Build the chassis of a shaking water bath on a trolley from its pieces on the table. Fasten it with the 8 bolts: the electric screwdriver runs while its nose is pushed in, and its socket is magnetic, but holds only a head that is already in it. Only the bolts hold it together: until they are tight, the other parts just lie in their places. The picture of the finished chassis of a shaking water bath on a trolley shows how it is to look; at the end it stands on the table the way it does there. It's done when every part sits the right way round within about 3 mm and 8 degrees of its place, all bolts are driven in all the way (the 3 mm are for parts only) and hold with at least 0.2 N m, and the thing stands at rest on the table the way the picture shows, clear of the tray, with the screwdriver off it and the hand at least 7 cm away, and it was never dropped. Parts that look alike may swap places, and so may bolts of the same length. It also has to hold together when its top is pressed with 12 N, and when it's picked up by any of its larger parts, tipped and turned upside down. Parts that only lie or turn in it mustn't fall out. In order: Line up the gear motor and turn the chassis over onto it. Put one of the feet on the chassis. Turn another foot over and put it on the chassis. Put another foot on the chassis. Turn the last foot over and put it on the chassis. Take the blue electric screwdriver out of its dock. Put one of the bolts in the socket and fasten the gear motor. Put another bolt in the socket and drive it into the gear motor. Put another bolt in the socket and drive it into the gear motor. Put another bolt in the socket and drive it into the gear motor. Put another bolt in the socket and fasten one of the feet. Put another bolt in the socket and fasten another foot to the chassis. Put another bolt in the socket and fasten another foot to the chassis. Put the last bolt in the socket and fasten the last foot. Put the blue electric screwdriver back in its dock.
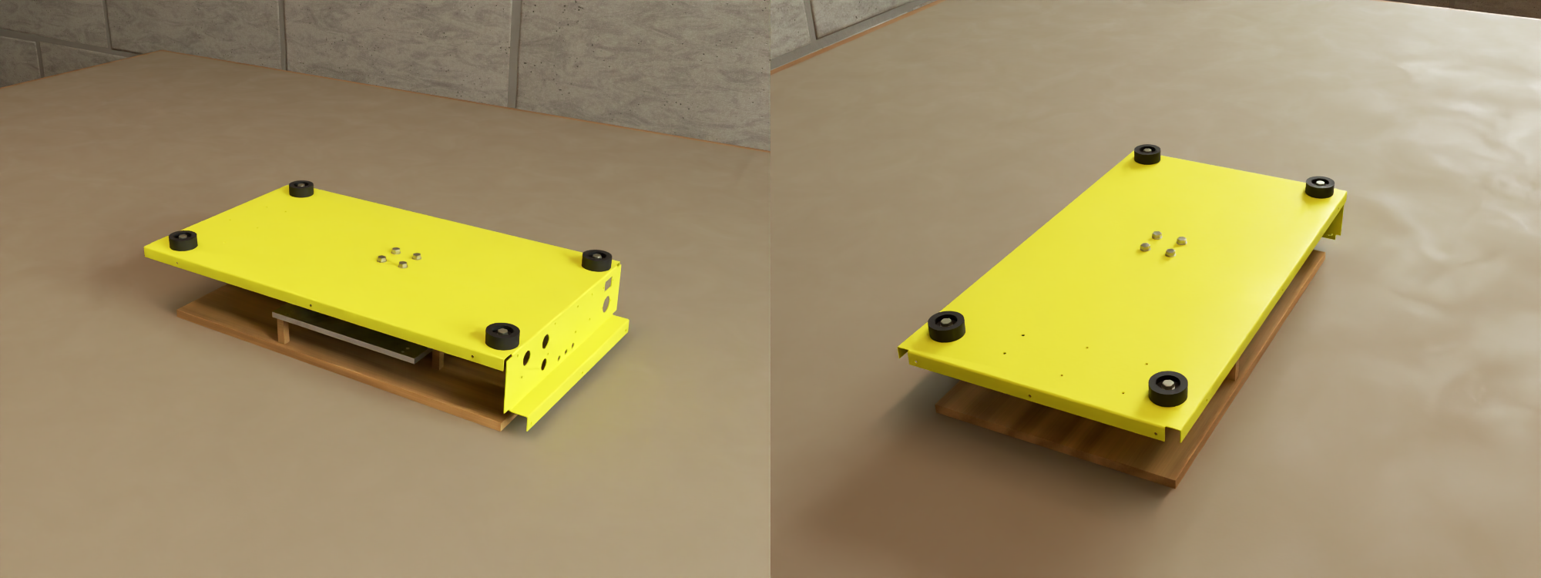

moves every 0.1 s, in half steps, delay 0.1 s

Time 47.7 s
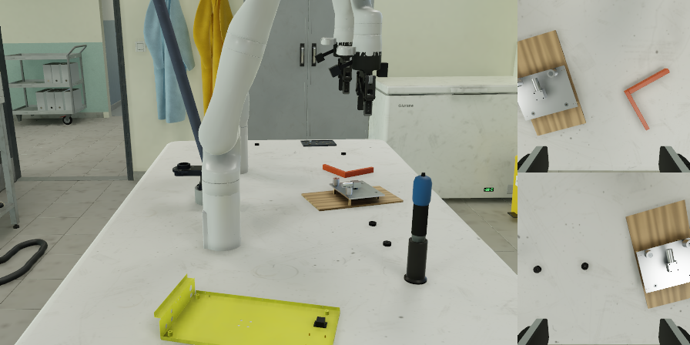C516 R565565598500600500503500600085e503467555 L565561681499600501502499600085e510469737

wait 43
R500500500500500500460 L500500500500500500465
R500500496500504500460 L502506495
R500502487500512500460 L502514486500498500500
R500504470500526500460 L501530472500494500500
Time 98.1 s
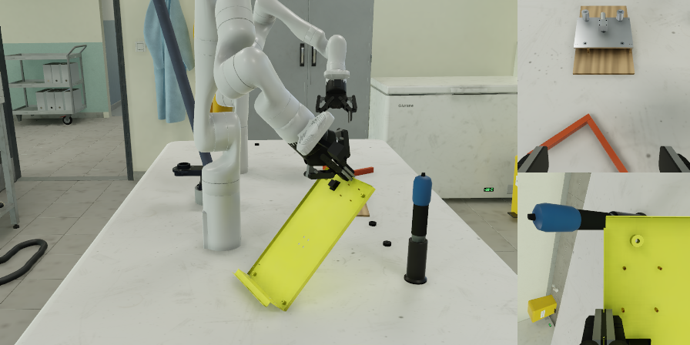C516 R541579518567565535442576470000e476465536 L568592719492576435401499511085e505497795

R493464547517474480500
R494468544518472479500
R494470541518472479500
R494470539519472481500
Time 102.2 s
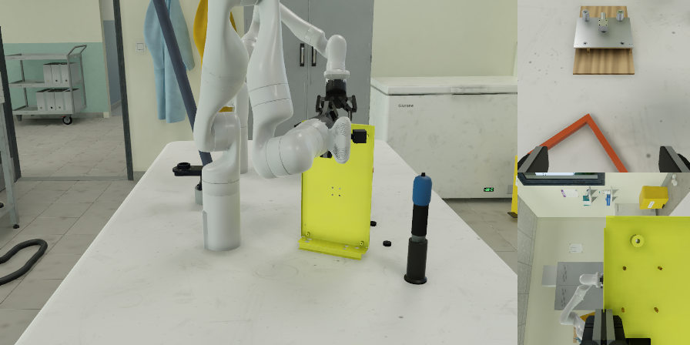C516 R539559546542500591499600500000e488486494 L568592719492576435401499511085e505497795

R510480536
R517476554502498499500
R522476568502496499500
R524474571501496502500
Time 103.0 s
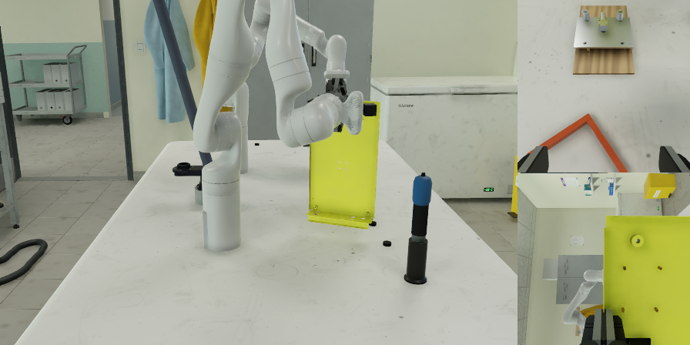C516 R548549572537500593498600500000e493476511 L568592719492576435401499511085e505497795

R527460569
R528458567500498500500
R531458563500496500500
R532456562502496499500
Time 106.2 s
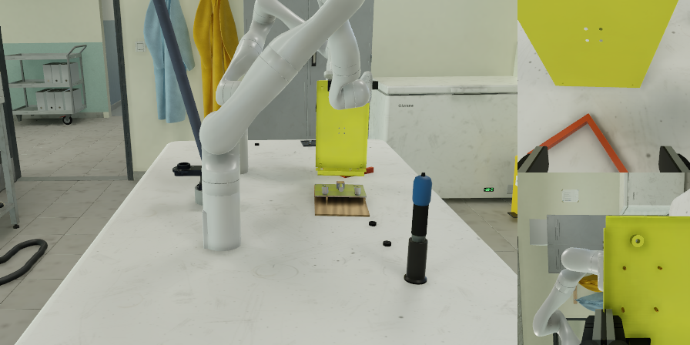C516 R564555682511500599499600500000e543490560 L568592719492576435401499511085e505497795

R490530512500498500500
R496514505
R498504501
hold
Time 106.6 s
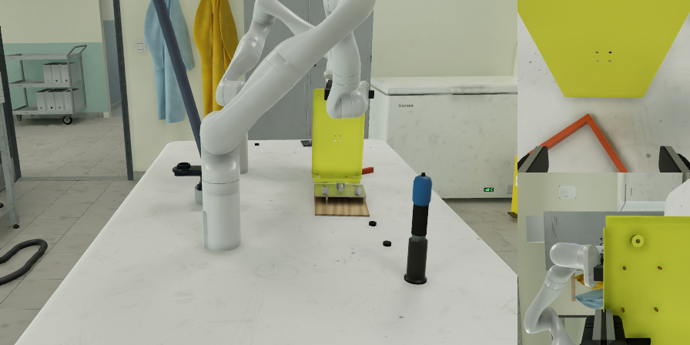C516 R562559684510500600499600500000e546493563 L568592719492576435401499511085e505497795

hold
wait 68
R501500502
hold
R502502504
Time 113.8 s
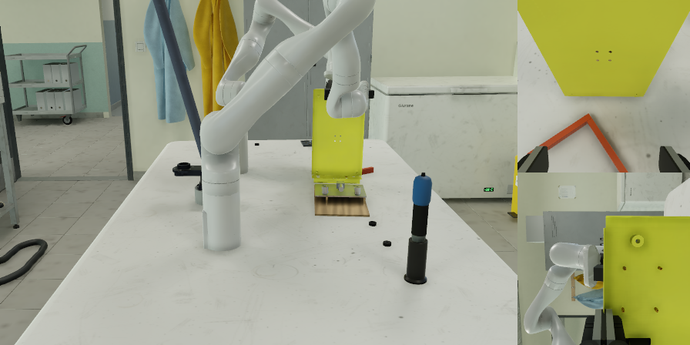C516 R563559684510500600499600500000e546493563 L568592719492576435401499511085e505497795

R504504503498500501500
R503508501
R502506499
R498504492504500498500
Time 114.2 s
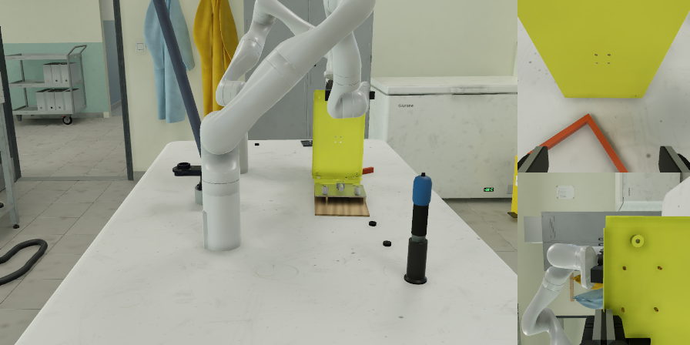C516 R563560684510502599498600499000e547494563 L568592719492576435401499511085e505497795

R497502481506500499500
R499502464513500500500
R496504450520500499500e544548463
R495504439521500498500
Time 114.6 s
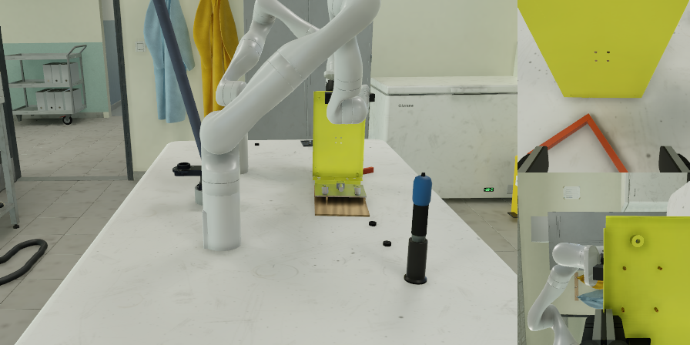C516 R562560679510493599500600507000e553500559 L568592719492576435401499511085e505497795

R494506433522500500500
R493510431524500499500
R492512432524500499500
R493514438522500500500
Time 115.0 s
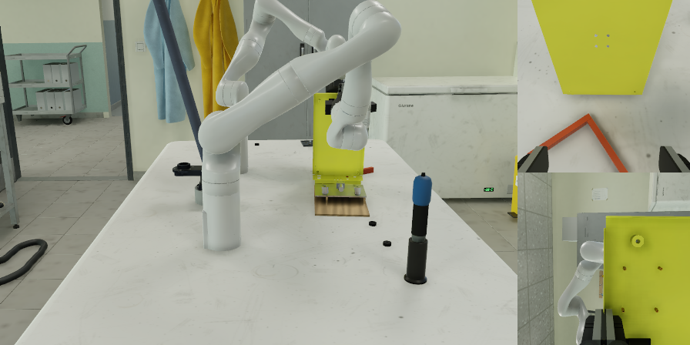C516 R561561664510475596502597525000e563516549 L568592719492576435401499511085e505497795

R495512451518500500500
R497508463513498500500
R498504474509498500500
R498502488
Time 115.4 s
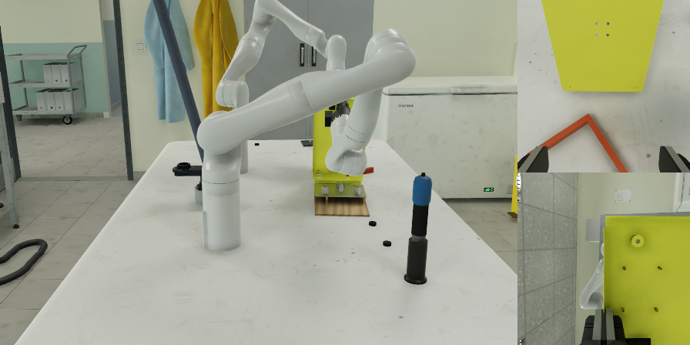C516 R560563654509463593503593537000e567527543 L568592719492576435401499511085e505497795

R498502496501500502514
R500500500501500502510
hold
hold
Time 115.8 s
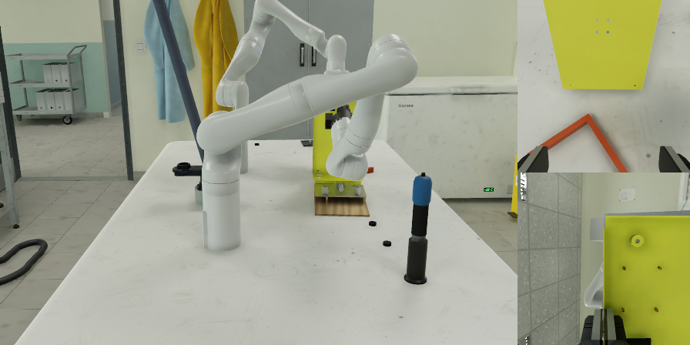C516 R560563653509462592503592538016e568527543 L568592719492576435401499511085e505497795

R500504500498500501500
R498506492496500500500
R499510480494500501500
R497516463489500501500
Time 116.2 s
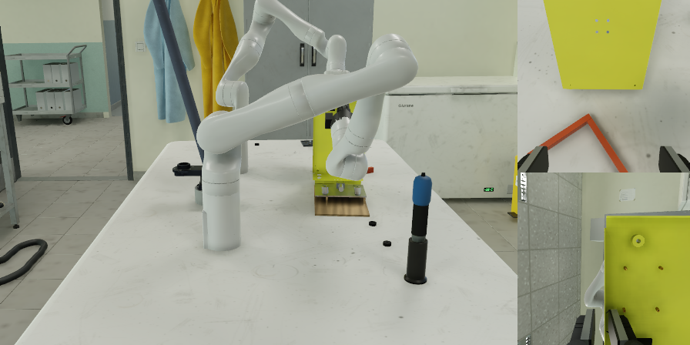C516 R559564652509463593503593537015e567526541 L568592719492576435401499511085e505497795

R498520449485500501500e474466450
R496524437480500501500
R495530430479500502500
R494534429479500502500
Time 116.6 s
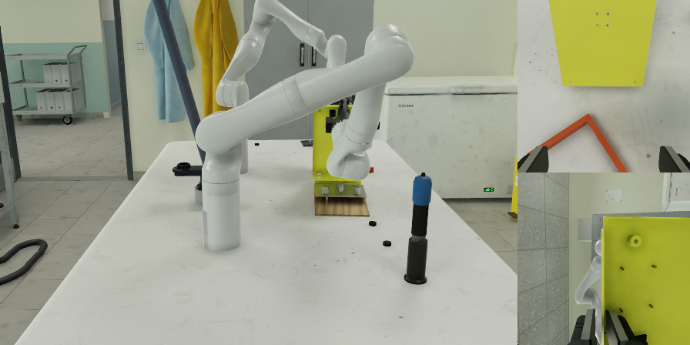C516 R558568640510474596502597526014e560518530 L568592719492576435401499511085e505497796

R493538431479500502500
R494540433479498502500
R493542436479498502500
R494548440479500502500
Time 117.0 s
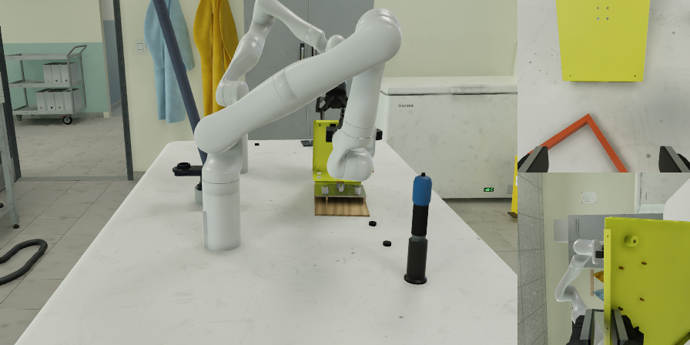C516 R557577625510490599500599510016e552510522 L568592719492576435401499511085e505497796

R494554445479500502500
R495560451478498500500
R497562456478498500500 L501500497
R498566458479500502500 L501500488
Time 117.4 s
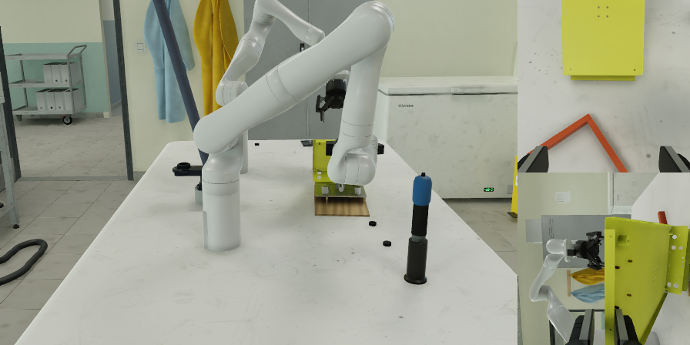C516 R555589614510506599498600494016e549508518 L568592719492576435401499511085e505497795

R498570461479500502500 L499500476
R498572465479498502500 L496500457
R498570470479498502500 L494498437
R499564476481500503500 L490496417
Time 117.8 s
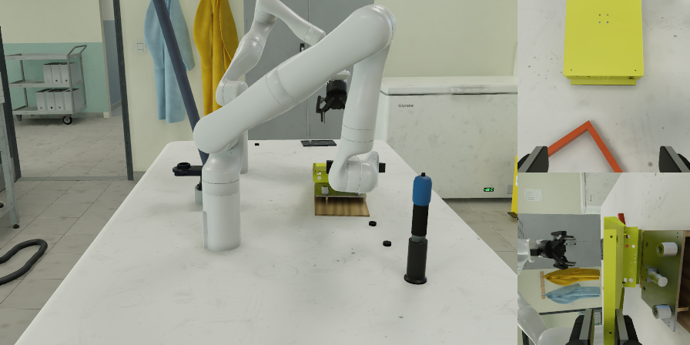C516 R555604606510522597496598479016e550511517 L567592712492576435401499511085e508495792

R498552483485500501500 L488496407
R500542487487500500500 L489498406
R499532489489500501500 L491502410
R500522491494500501500 L492502407
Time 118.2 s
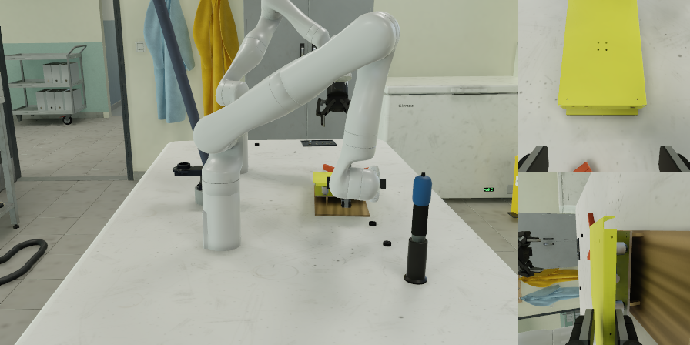C516 R555615602510532594495595469016e552513517 L565592693492576436401499511085e516491783

R499514494496500500500 L492498403
R498506496 L492498403
R499502498498500501494 L490502404
L493502413
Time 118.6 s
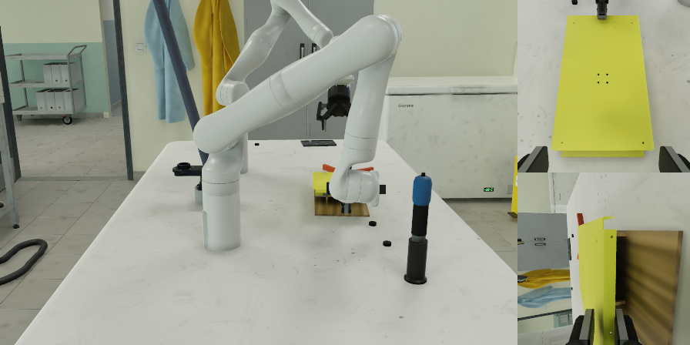C516 R554618601510534594495594466016e552514517 L563592671492576436401499511085e525489771

L494500429
L496498450
R500498500500500500497 L498500470
L500500487
